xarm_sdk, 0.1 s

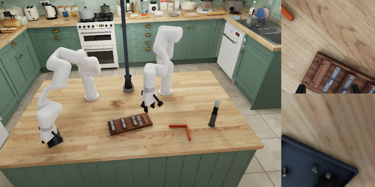R 564 -533 31, -11 -20 -97, 88 -48 0, 9. L 476 141 188, 0 -1 -100, 66 -75 1, 56. Camera 1444 44 1028, -80 4 -60, 7 100 -3
right.set_servo_cartesian([564.2, -533.3, 30.8, 179.9, 13.0, 61.5])
right.set_gripper_position(90)
left.set_servo_cartesian([476.3, 141.2, 188.5, 179.4, 0.2, 41.3])
left.set_gripper_position(535)

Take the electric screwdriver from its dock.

right.set_servo_cartesian([564.2, -532.9, 30.4, 179.9, 13.0, 61.5])
right.set_gripper_position(93)
left.set_servo_cartesian([479.5, 193.5, 204.0, 180.1, 0.1, 47.2])
